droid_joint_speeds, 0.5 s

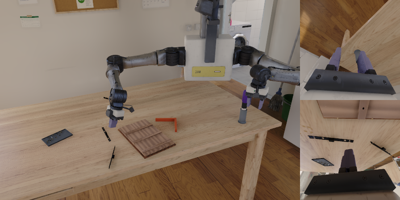R joints 83 78 -97 99 67 -73 -113, 482 -555 89, 18 -26 -95, 66 74 -8, 0. L joints 75 49 -69 124 87 -103 43, 424 202 192, 1 -1 -100, -50 -87 0, 46. Torso joints 412. Base. Camera 1559 -203 763, -90 -11 -43, -10 99 -4

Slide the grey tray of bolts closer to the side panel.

[-0.14, 0.12, 0.05, -0.48, 0.00, 0.30, -0.15, 1.00, 0.00, 0.00, 0.00, 0.00, 0.00, 0.00, 0.00, 0.51, 0.000, 0.000, 0.000, 0.000]
